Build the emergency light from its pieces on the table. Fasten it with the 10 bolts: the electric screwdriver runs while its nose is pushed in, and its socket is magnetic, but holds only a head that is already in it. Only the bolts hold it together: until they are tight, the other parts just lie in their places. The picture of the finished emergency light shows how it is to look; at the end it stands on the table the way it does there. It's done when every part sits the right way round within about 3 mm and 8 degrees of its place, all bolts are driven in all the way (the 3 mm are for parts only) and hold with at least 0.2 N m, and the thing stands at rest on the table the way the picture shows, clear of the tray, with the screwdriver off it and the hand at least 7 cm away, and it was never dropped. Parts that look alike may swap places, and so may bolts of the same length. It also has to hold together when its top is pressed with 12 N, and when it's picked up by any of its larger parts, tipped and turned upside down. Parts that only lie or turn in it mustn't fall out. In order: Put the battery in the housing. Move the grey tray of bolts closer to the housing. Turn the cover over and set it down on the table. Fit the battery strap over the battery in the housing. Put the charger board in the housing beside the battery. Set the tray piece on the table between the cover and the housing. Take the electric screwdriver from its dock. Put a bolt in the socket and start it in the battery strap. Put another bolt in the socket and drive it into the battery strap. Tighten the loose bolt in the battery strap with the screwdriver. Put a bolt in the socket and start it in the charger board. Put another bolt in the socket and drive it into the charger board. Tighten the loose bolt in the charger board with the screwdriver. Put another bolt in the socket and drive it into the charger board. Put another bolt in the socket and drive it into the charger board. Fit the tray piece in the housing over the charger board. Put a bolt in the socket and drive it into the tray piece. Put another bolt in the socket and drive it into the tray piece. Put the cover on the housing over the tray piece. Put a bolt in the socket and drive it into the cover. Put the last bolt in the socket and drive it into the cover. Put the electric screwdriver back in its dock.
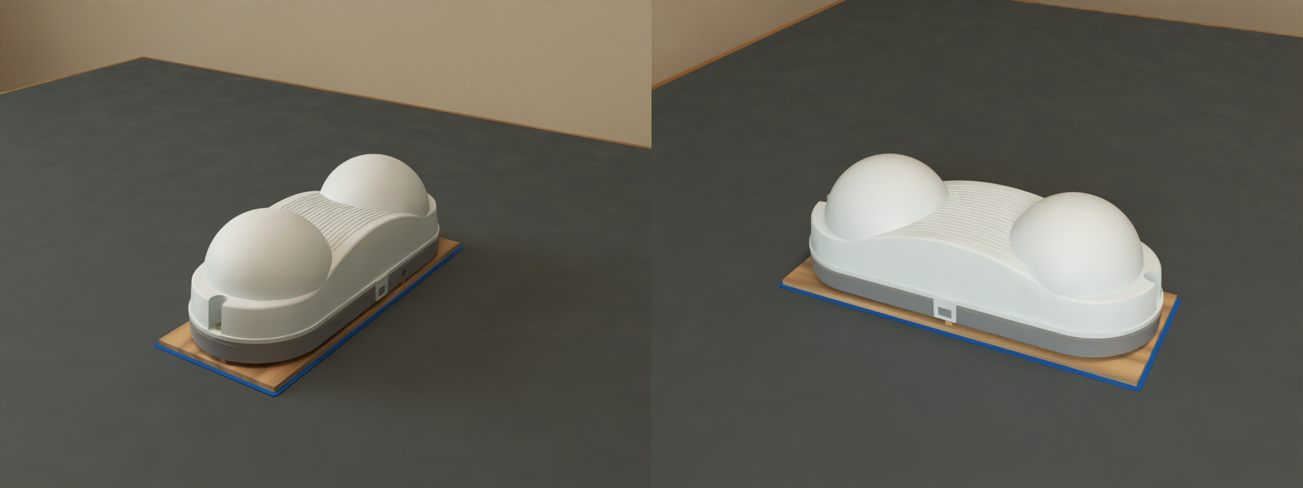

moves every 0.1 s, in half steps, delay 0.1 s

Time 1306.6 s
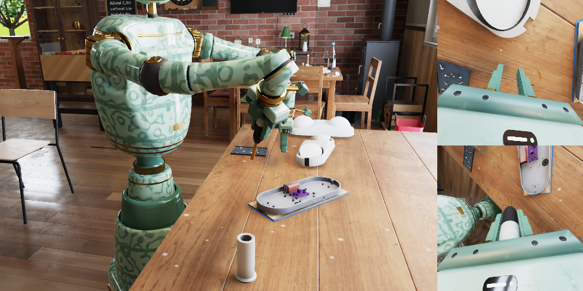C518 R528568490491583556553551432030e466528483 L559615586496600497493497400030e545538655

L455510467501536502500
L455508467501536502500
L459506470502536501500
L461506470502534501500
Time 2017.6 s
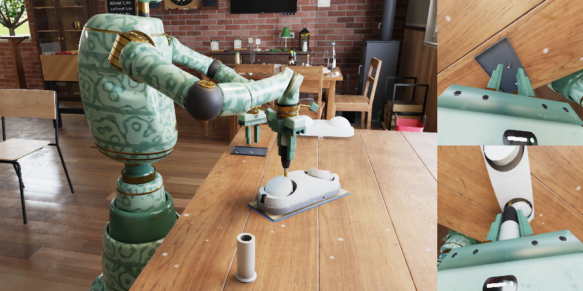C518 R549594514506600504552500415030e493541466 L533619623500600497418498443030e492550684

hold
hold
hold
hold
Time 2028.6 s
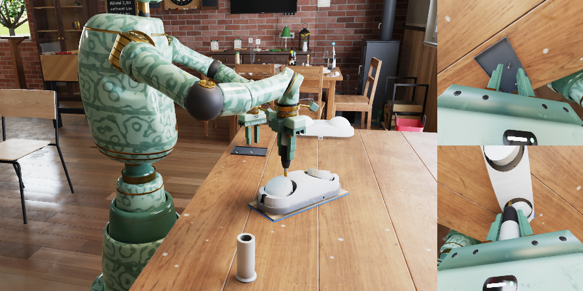C518 R550594514506600504552500415030e493540466 L533619623500600498418498443030e492550684

L498516499500498500500
L498528499
L498536499
L498534499
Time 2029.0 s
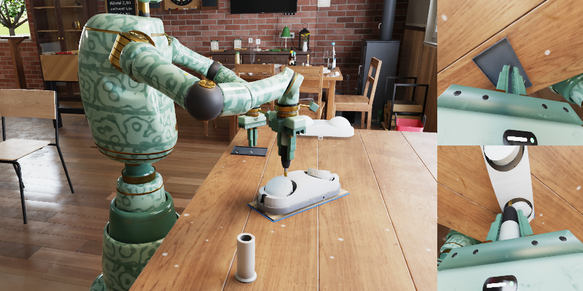C518 R550594514506600504552500415030e493540466 L533623622500600498418499443008e492552683

L499528498
L501520498
L500514500
hold
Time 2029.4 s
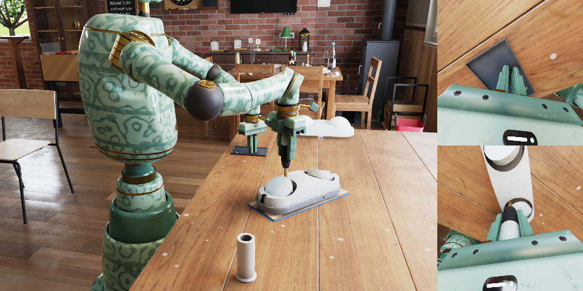C518 R550594514506600504552500415030e493540466 L534630622500600498418499443008e491555681

L498504499
hold
hold
hold
hold
hold
R500498500
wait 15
L500502500
L500502500500500500492
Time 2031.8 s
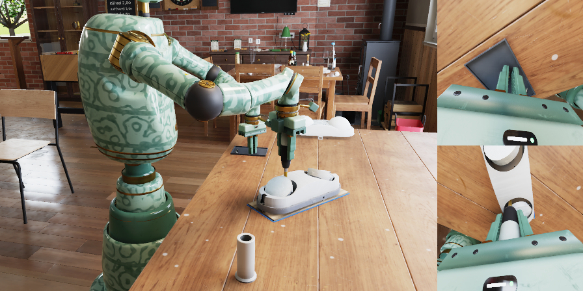C518 R550594514506600504552500415030e493541466 L534630622500600498418499443008e491555681

hold
L498500499
hold
hold
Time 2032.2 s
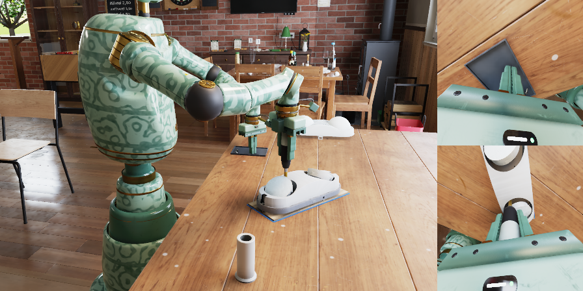C518 R550595514506600504552500415030e493541466 L534630622500600498418499443001e491555681

hold
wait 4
L498498499
L498486499
L500474500
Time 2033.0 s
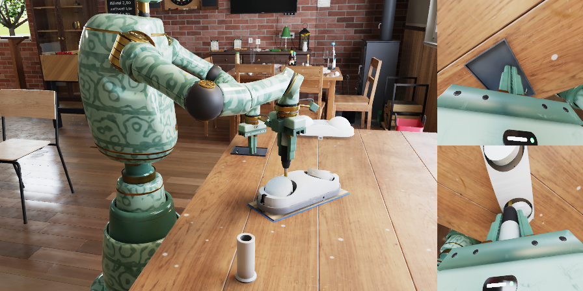C518 R550595514506600504552500415030e493541466 L533630622500600498418499443002e491555681

L500470500
L498472499
L498482499
hold
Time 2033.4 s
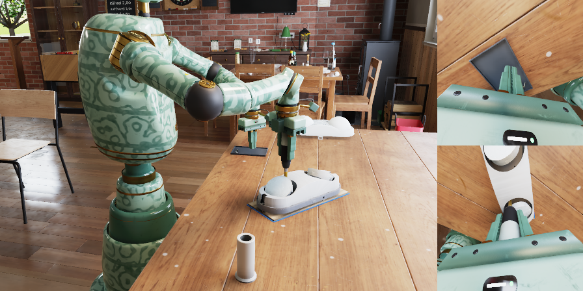C518 R550594514506600504552500415030e493541466 L533624622500600498418499442002e492552682

hold
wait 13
R498496499 L501498498499496502500
R500492500 L502498494499492504500
R500486500 L501496490498486506500
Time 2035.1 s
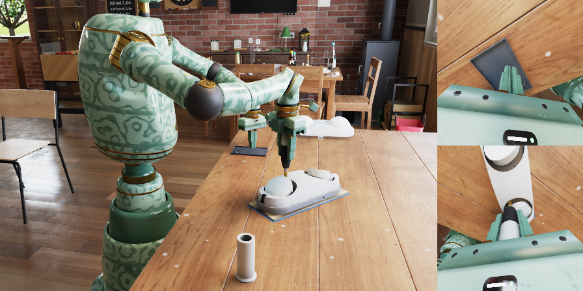C518 R550594514506600504552500415030e493541466 L533624622500600498419498442002e492552682

R498482499 L502496484499476510500
R498478499 L502496480498470514500
R498476499 L503496476498468514500
R500474500 L505494476498468514500
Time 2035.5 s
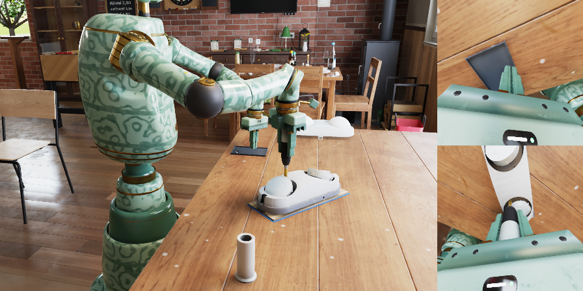C518 R550591514506600504552500414030e493538466 L534623618491600496432491427002e495552677

R498474499 L504494478498468514500
R499474498 L502494478496468513500
R499472498 L502494478496468513500
R498474499 L501494475498468514500
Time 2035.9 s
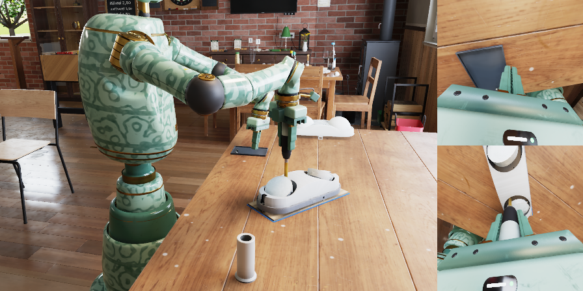C518 R550586514506600504552500415030e493536465 L535622613482598491453483414002e498552672

R498476501 L501494473498466514500
R496480507502496499500 L503496474498468514500
R494484515505492497500 L505494474498468514500
R492490523508490494500 L505494474496468513500
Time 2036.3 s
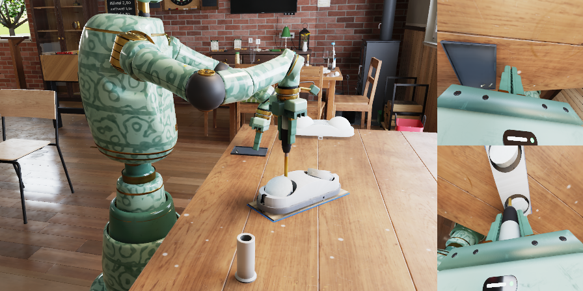C518 R549582514506600505553501415030e493534465 L536622609475596485474479406002e500551669

R490496528510488493500 L505492474496468513500
R487498532513486491500 L503492474498466514500
R486498534513486491500 L503494474498466514500
R486498534511486491500 L503496474498468514500
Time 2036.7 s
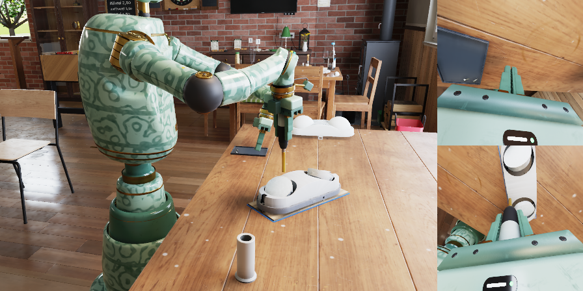C518 R548581520511599512560503420030e492536464 L537620603470593477500476403002e502551665

R488498534511486491500 L503496474498468514500
R487498532513486491500 L505494474496468513500
R487498532513486491500 L506494472496468513500
R487498532513486491500 L505492474498468514500
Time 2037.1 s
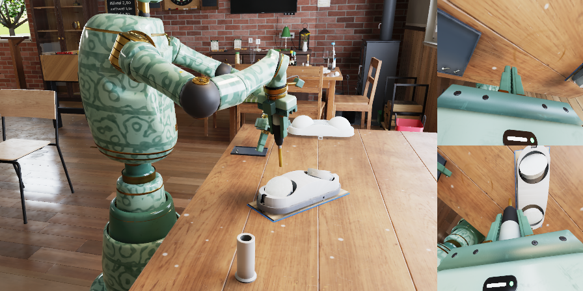C518 R545581527515596522569506428030e490539463 L538620598467588468527476407002e503552661

R486498534512486493500 L505492474498468514500
R486498534510486493500 L507492475496468513500
R486498534511484491500 L505494474496468513500
R487496532513484491500 L505494474498466514500
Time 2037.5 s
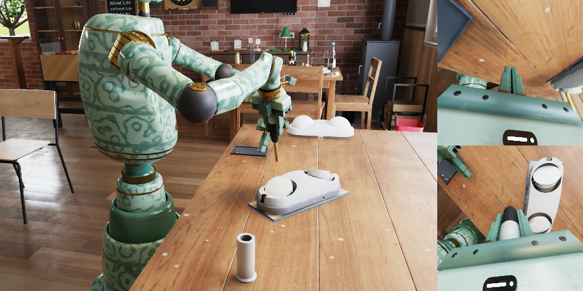C518 R543581534518593532576507436030e488541463 L539618592466584458550479416002e503552659

R485496531513486491500 L505494474498466514500
R485496533513486491500 L507494475498468514500
R484496535511486491500 L508494473498468514500
R485498533511486491500 L508492473496468513500e501496496
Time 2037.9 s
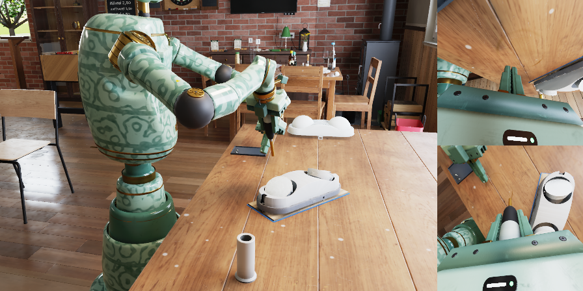C518 R540581543520588544584507447030e486546463 L541617586469580448574485434002e503553657

R487498532513486491500 L509494476496466513500
R489498532512486493500 L508494477498466514500
R489500530510488493500 L507494475498468514500
R493504525506492493500 L506496477496470513500
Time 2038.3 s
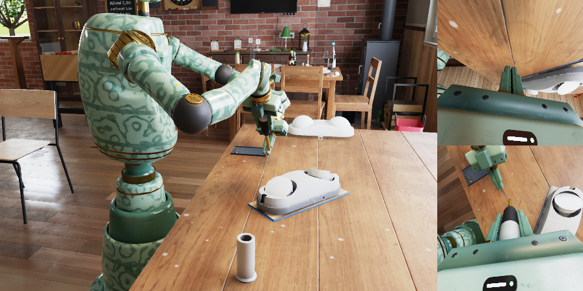C518 R537581550520582553590506456030e485549464 L543616581475576440589493455002e503553657

R497508518503496497500 L505502481497474512500
R499510512 L504506487498482508500
R500508508 L500506492499490504500
R501504504 L499504496
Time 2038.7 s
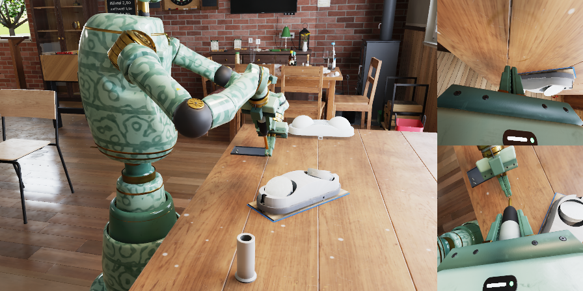C518 R537583553521581555591505459030e485551465 L543617577479573435595500469002e503554656

hold
hold
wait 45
R499504504
R500512508e500516508
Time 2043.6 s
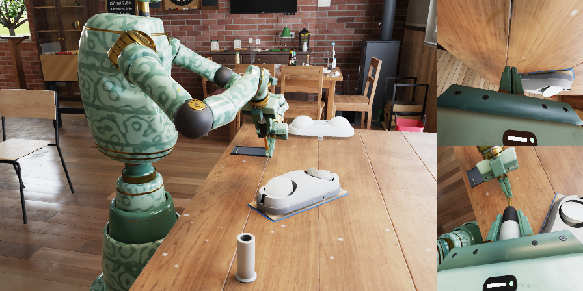C518 R537584554521581555591505459030e486551466 L543617576480573434596500471002e502555656

R501516513
R503514513
R501512511
R500512508
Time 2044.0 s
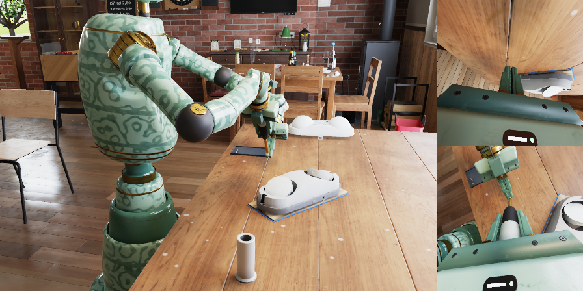C518 R538587556521581555591505459030e486555469 L543617576480573434596500471002e502555656

R500508506
R500504506
R499502504
R498500501
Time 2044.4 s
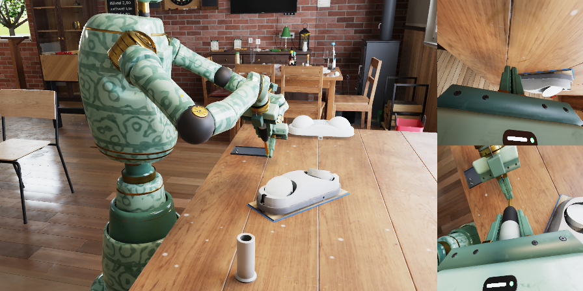C518 R538589558521581555591505459030e487556470 L543617576480573434596500471002e502555656

R496500499
R499500498
R501500498
hold
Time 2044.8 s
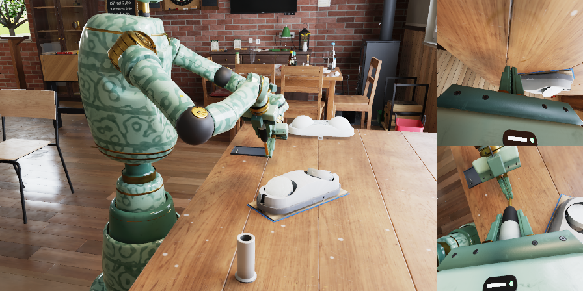C518 R538590558521580556591505459030e486556470 L543617576480573434596500471002e502555656

R501498502
R499496504
hold
R498500501
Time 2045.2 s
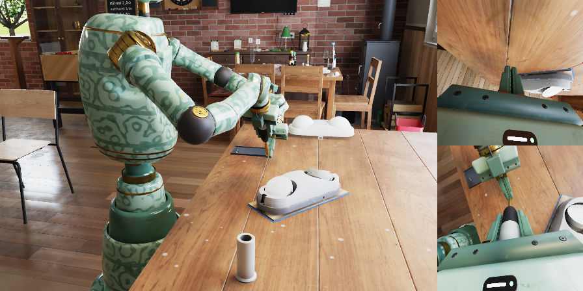C518 R538590558520581555591505459030e487556470 L544617576480573434596500471002e502555656

R498500501
hold
hold
hold
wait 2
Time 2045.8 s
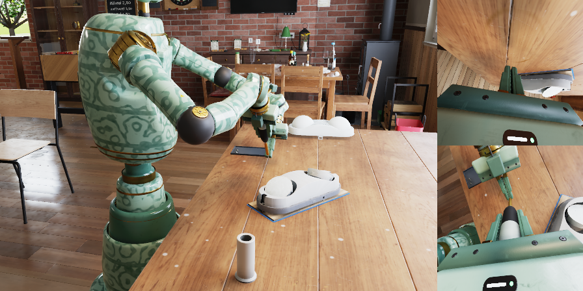C518 R538590558521581555591504459030e486556470 L543617577480573434596500471002e502555656

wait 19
R498500501503504503500
R500500500506512510500
R500500500506522516500
R499500502507528521500 L498496499500498500500
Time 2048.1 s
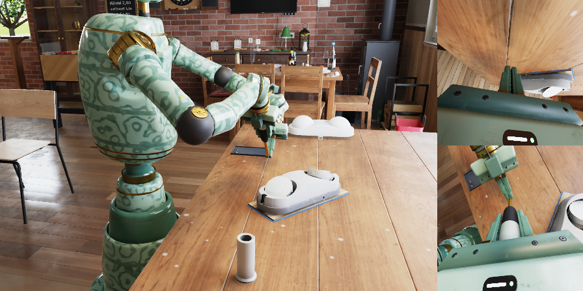C518 R538590558521581556588510453030e486556470 L543617577480573434596500471002e502555656

R499500502507532521500
R499500502509532521500 L500498500500500500500
R500500500507532521500
R499500502506532522500
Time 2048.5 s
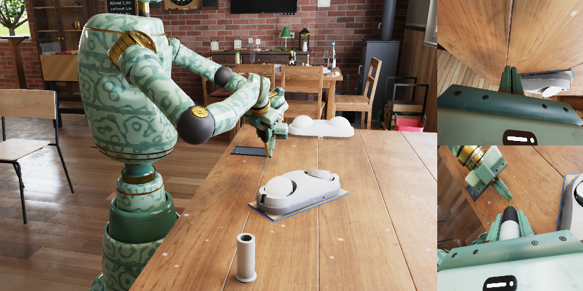C518 R538590558521581555572525435030e486556470 L543617577480573435596500471001e502555656

R499498502507532521500
R498500501509532521500
R498500499509532521500
R498500501507532521500
